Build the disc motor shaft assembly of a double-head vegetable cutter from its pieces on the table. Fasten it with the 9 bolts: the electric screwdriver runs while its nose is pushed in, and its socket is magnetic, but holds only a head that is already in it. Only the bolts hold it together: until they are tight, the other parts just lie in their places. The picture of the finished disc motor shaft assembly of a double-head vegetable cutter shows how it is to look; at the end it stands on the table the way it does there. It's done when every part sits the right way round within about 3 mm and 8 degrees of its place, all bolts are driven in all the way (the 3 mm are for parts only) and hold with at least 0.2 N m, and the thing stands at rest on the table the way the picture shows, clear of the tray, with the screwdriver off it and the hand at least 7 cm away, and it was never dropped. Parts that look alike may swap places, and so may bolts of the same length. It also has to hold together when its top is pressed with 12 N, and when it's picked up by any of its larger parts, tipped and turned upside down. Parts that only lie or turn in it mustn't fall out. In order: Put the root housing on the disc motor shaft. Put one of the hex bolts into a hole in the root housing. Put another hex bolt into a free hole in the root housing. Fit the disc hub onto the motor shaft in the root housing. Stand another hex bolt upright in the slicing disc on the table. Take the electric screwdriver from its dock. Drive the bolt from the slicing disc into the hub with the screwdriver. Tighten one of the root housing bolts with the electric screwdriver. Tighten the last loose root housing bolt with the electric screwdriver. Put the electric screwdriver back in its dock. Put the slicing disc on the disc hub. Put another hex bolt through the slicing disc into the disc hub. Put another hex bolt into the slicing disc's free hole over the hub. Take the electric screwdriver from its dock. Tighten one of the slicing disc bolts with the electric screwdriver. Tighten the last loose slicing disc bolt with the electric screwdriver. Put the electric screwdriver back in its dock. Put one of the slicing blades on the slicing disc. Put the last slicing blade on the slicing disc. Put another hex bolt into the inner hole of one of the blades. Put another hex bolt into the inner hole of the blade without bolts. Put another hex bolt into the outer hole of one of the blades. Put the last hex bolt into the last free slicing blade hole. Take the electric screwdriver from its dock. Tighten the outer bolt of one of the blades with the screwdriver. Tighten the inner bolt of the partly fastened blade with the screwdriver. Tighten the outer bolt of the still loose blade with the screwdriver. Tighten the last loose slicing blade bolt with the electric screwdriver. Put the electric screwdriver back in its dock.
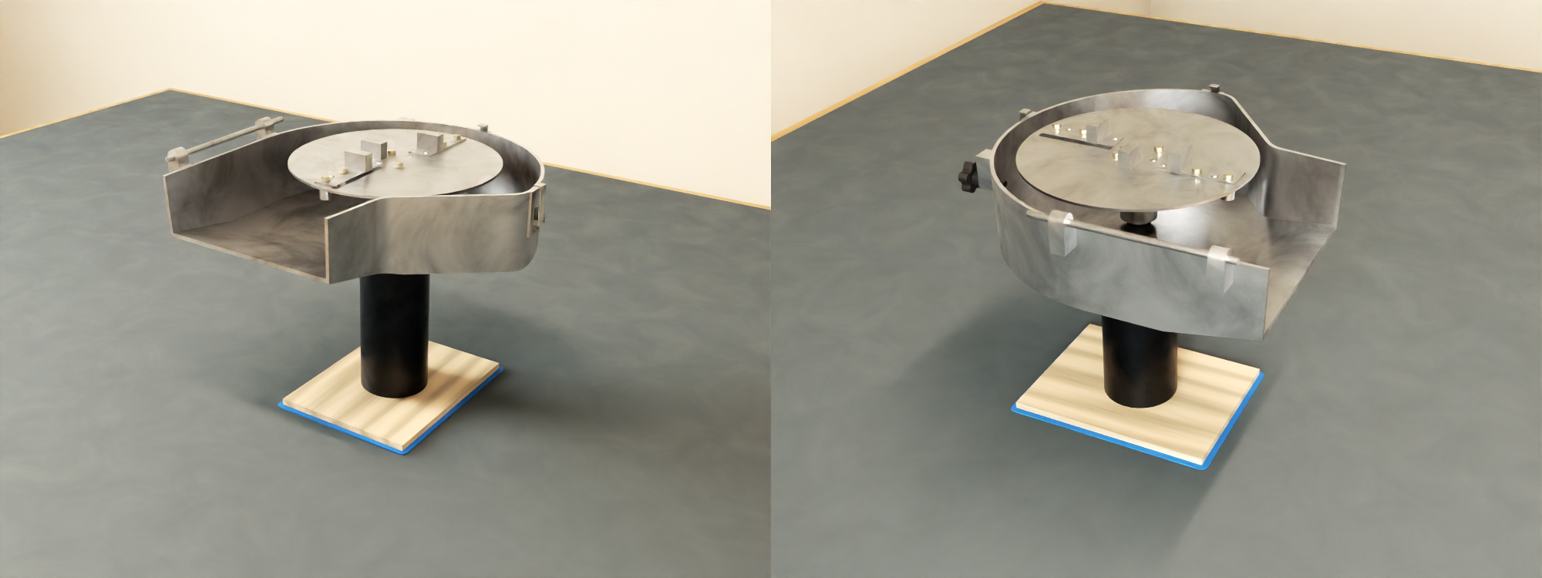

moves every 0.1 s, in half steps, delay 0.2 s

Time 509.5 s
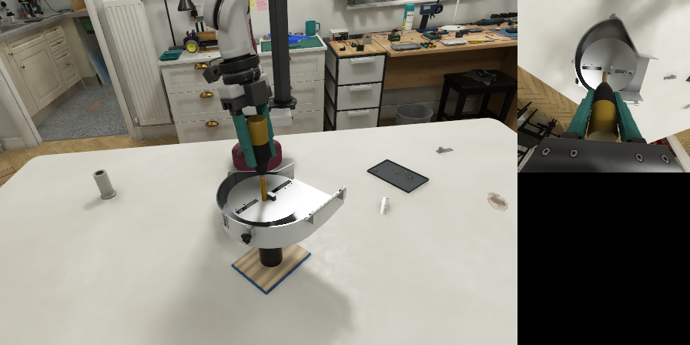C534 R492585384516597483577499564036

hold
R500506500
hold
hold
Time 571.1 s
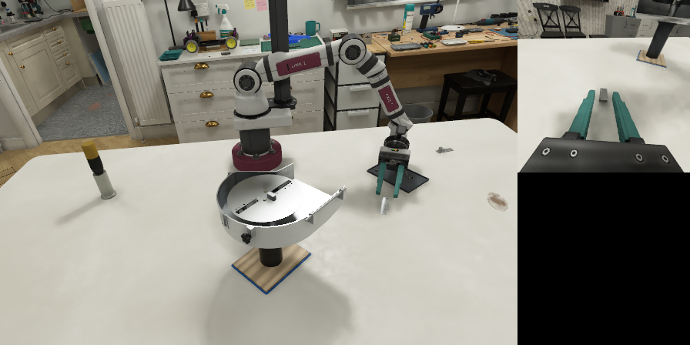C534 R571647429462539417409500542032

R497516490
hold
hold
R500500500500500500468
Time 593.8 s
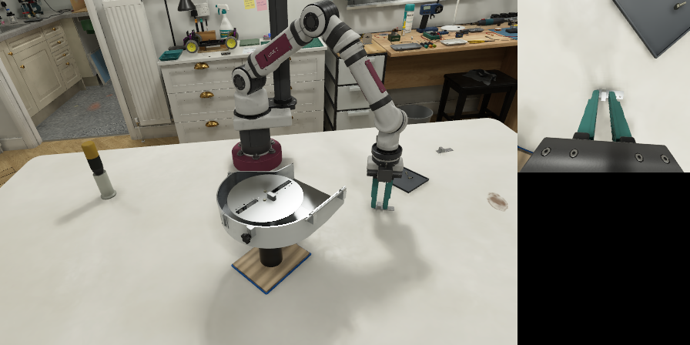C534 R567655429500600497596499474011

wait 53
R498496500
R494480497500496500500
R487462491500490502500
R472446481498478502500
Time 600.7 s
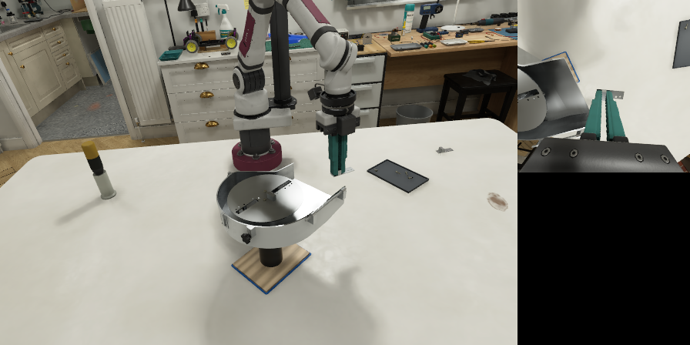C534 R531610409505600494593498537007

R406480451503468506500
R412486456503472506500
R423494465503478506500
R451510477501486506500
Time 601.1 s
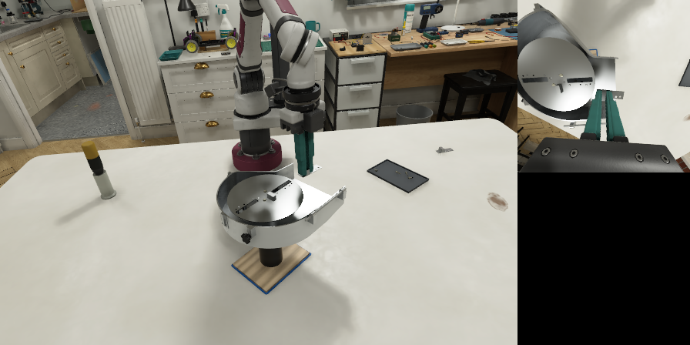C534 R511602398504600497581498558007

R474518487
R489514495
hold
hold
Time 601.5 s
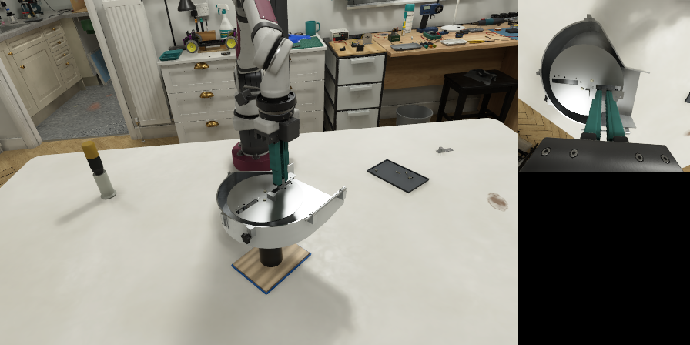C534 R499603393501600499574500567007

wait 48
R500502500
R500508500
R500512500
R500510498
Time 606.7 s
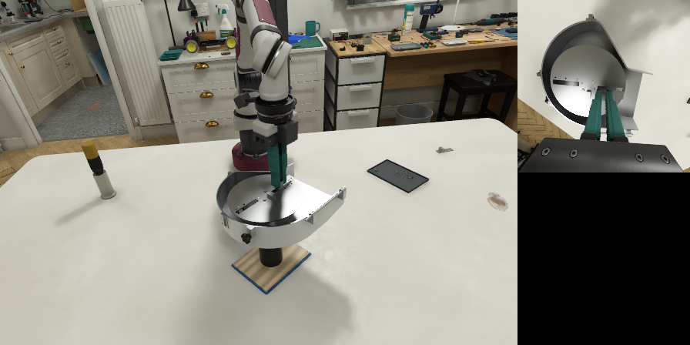C534 R499604393501600499574500567007

R500506498
R500504500
R500506500
R500506500
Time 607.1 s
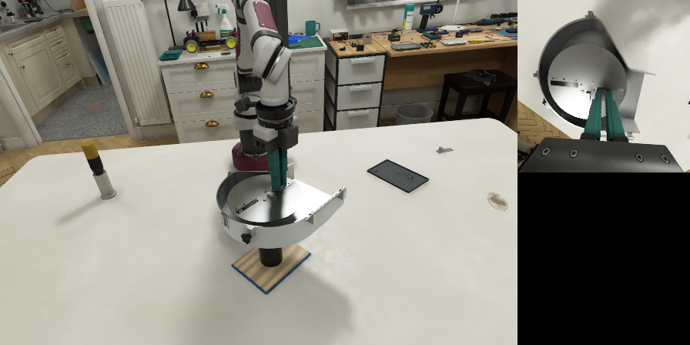C534 R499606392501600499574500567007

R500504500500498500500
R498502502
hold
R498500500500502500500
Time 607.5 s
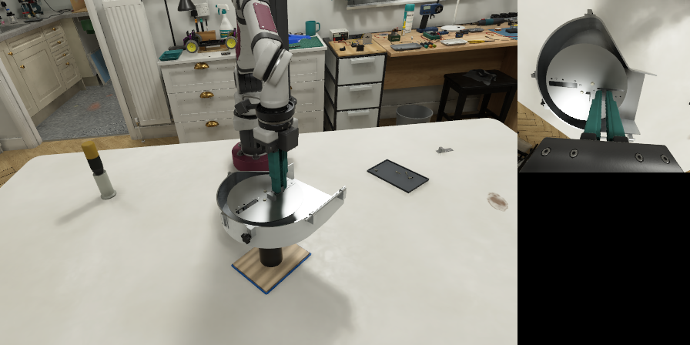C534 R499607392501600499574500567007

R498500498500504500500
hold
R500500498
R502500498500498502500
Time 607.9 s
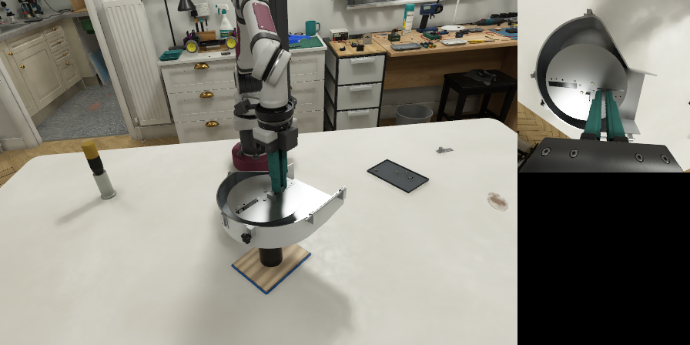C534 R499607392502600499575499567007

R502500498500496500500
R504500500498496500500
R502500502
R502500502500504500500
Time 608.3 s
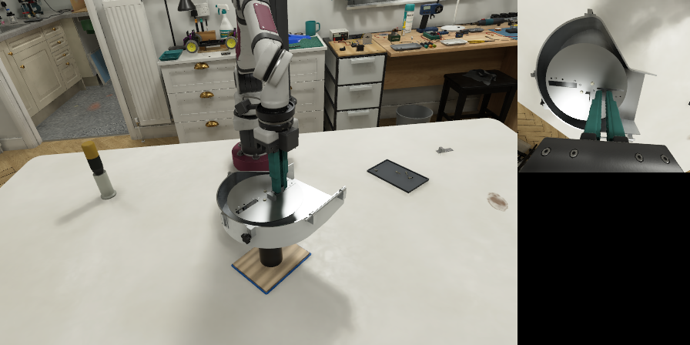C534 R499607392502600499574499568007

R500500502
R498500502500500498500
R498500500500498498500
R500500500
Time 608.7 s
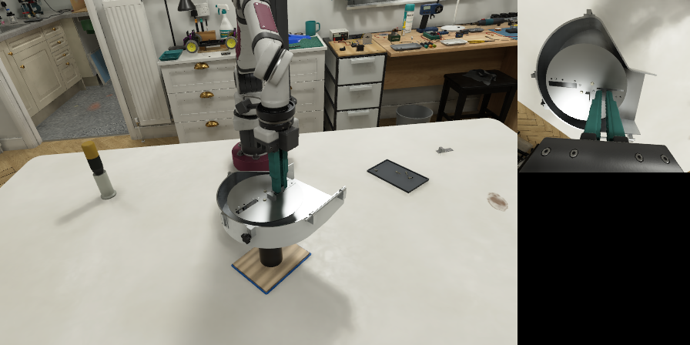C534 R499607393501600498574500567007

R502500498
hold
R500500500
hold
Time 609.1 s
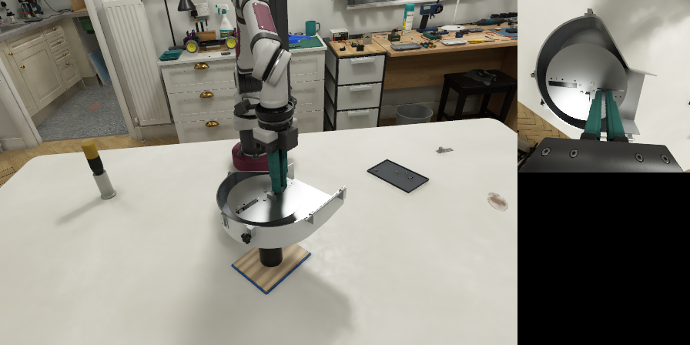C534 R499607392502600499574500567007

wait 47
R500500500500500500515
R500500500500500500510
hold
hold
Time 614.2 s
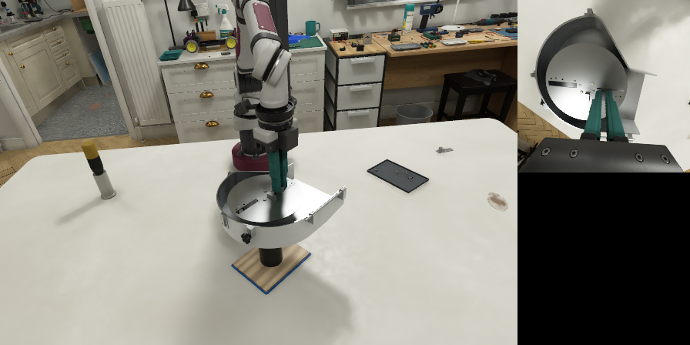C534 R499607392502600498574500567007

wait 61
R500498500
R502484500
R508470503500498502500
R532472518500492504500
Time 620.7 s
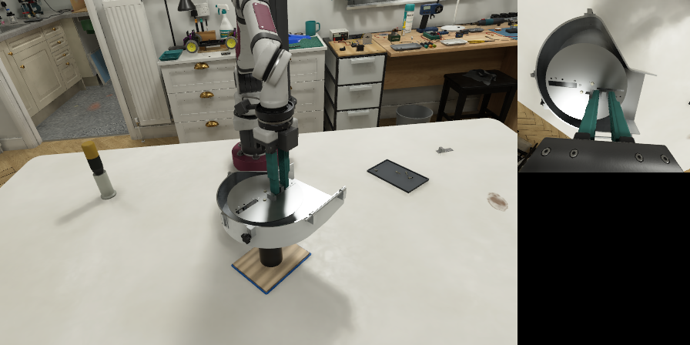C534 R499607392502600498574500567017

R558484536503486506506
R576498546507482505500
R586510550510482503512
R589518556510482503500
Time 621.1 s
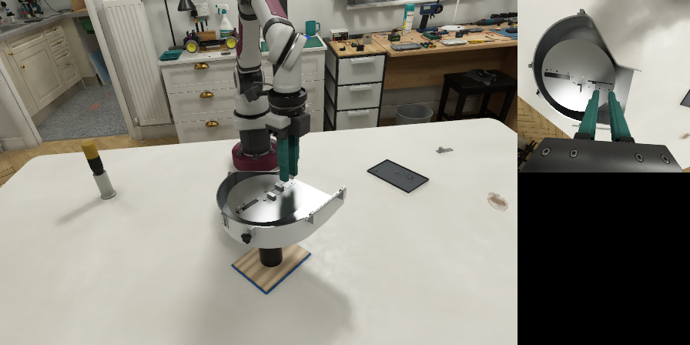C534 R506602396499600499570501571017

R588524560510482503506
R586526561512482503500
R583526559512482503505
R583530559510484503500
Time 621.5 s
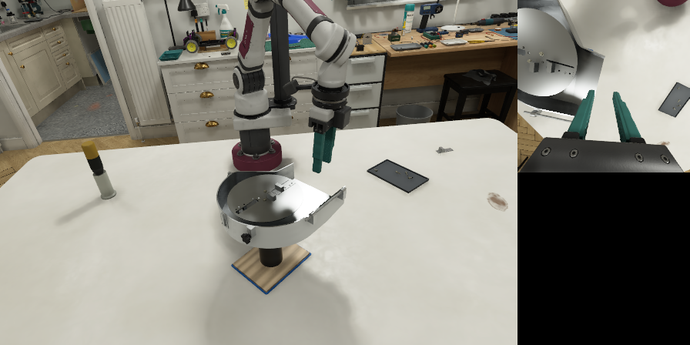C534 R525605408495600505559499580035

R583532559508484503506
R581530559508482501500
R577528558508482501506
R577530560506484501500
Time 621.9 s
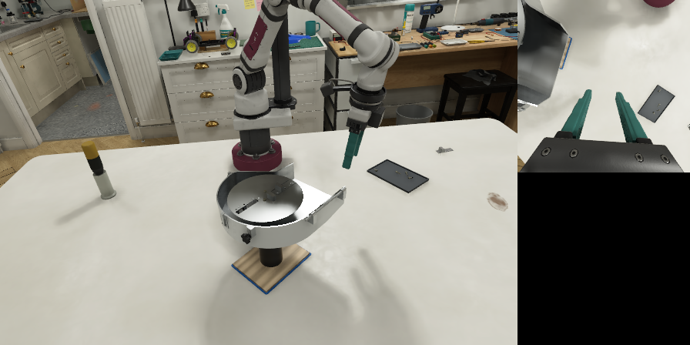C534 R543611421490599511549495587046

R582532561506484499505
R584532561504482498500
R583530559502482496500
R581530559502484496500
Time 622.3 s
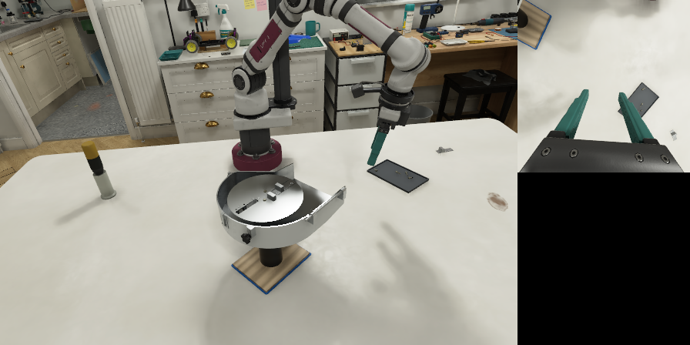C534 R560617433486598514537492593057

R582530561501484494500
R582530561499482492500
R584528561499482492504
R586528563499482490500
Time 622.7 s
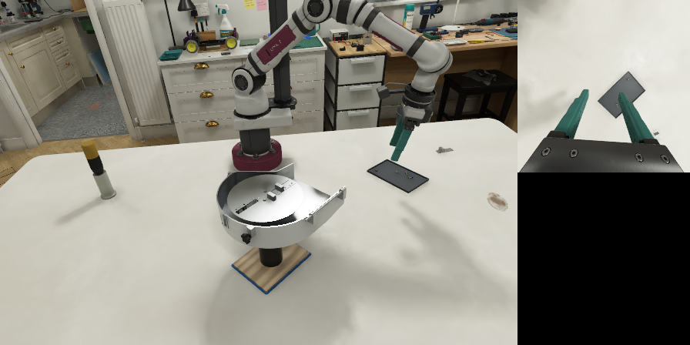C534 R578624446486598513524491597057

R584528563499484488500
R582528565496484486500
R582528567496482484500
R580530567498482484500
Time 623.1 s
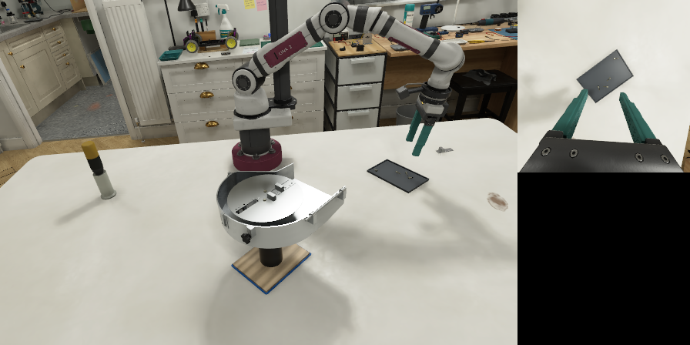C534 R596630459489599510511491599061

R576530568498484482500
R577530572498484480500
R578528569496482480503
R574524562496484480500
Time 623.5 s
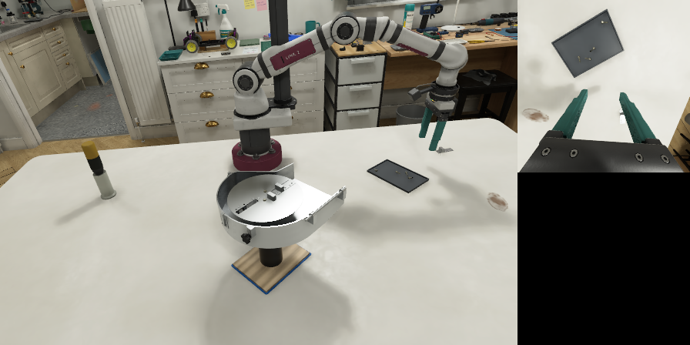C534 R613636474498600506497494600061

R566522553498486480500
R553522536498490482494
R535520524499494488500
R519512512501496492500
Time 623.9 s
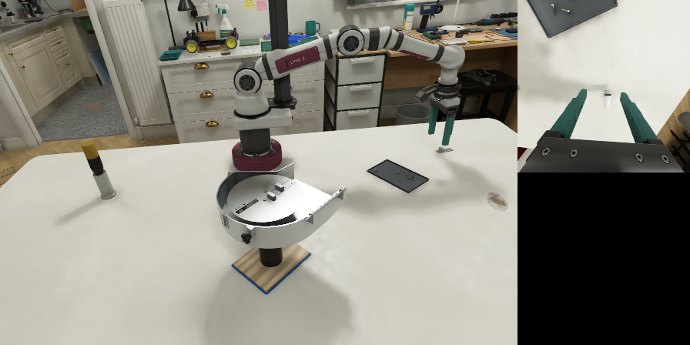C534 R628642487510599503484498599064

hold
R502500500
hold
hold
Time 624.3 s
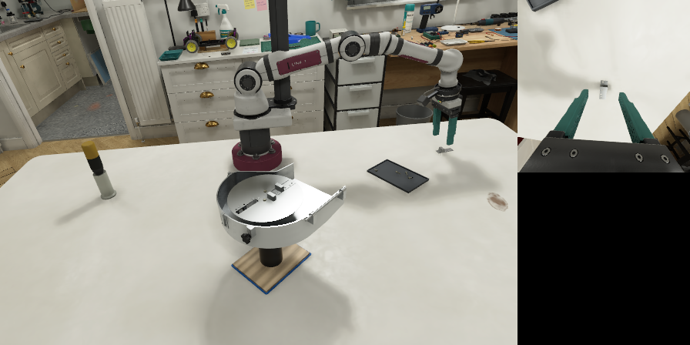C534 R633645490516599504481500598058

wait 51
R500500500500500500474
R502508500
R504520500
R502532502
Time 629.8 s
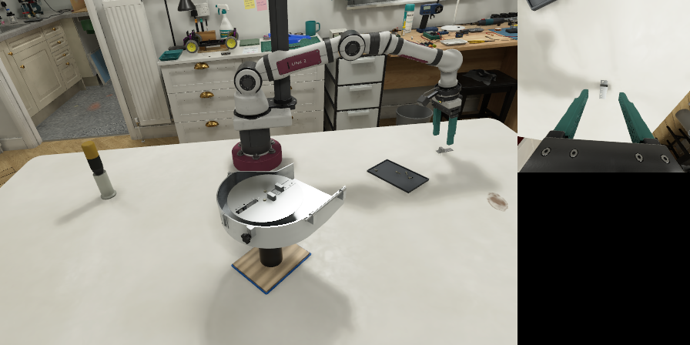C534 R633645490516599504481499598058

R502538502
R504534502
R504526502
R502516502
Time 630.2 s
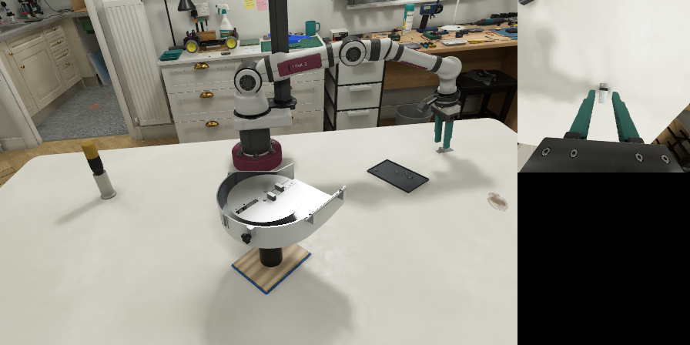C534 R633651490516599504481499598032

hold
R500502500
R500500500500500500468
R500500500
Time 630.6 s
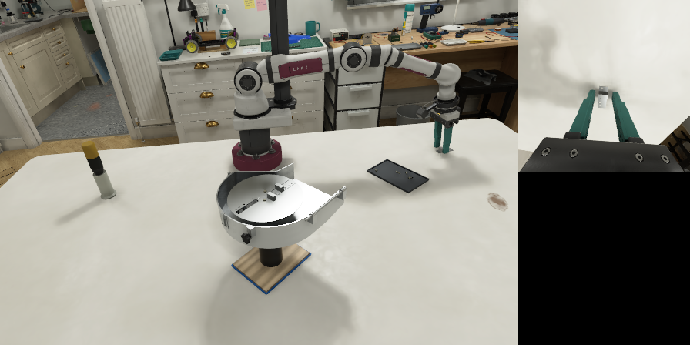C534 R634655491516599504481499598032

hold
hold
hold
hold
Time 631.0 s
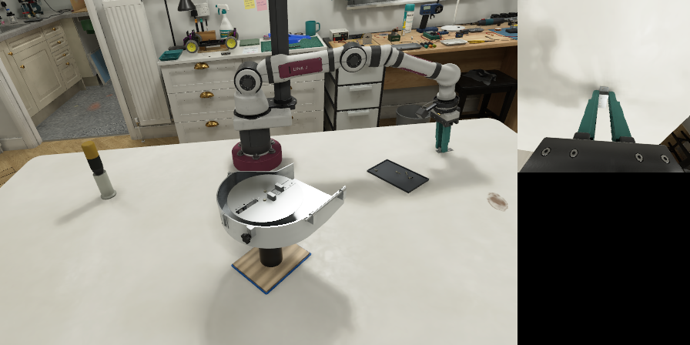C534 R634655491516599504481499598017

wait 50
R498500498
R491490493500504504500
R478480482503510508500
R456478467504522514500
R432482451506532521500
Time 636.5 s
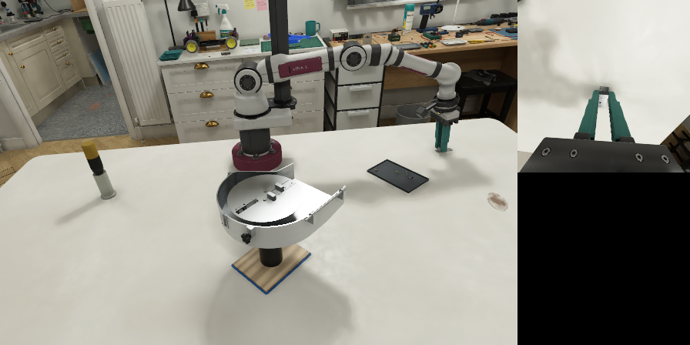C534 R633653490515599504483499599017

R420476437507536523500
R417468427505540522500
R421464425502542520500
R423462426502540518500
